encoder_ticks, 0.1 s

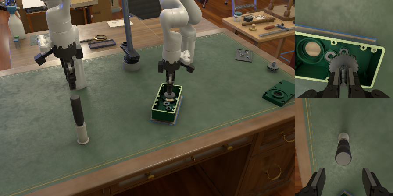R joints -15 16 -7 89 2 75 97, 475 -401 302, 0 0 -100, -100 0 0, 54. L joints 66 42 46 89 -33 63 -74, 454 9 143, 0 0 -100, 88 -48 0, 10. Camera 1319 -482 829, -73 32 -60, 40 91 0
1878,2234,1967,3055,2075,2904,3157,54,2801,2524,2574,3063,1677,2764,1211,10

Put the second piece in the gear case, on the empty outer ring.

1878,2234,1967,3055,2075,2904,3157,54,2793,2545,2558,3080,1660,2730,1223,0
